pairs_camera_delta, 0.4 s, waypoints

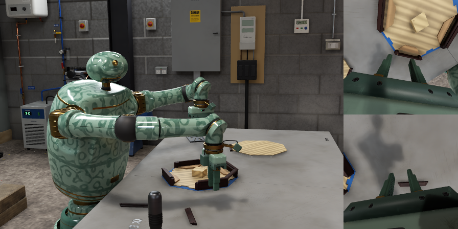R 147 247 1436, 2 98 20, 30 18 -94, 33. L 136 82 1870, 2 98 19, -95 8 -29, 44. Base. Camera 1373, -2 -98 -19

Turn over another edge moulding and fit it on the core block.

R: position x=-22 y=+3 z=-13 rotation rx=-0.4 ry=-21.1 rz=-4.1 grip=+18
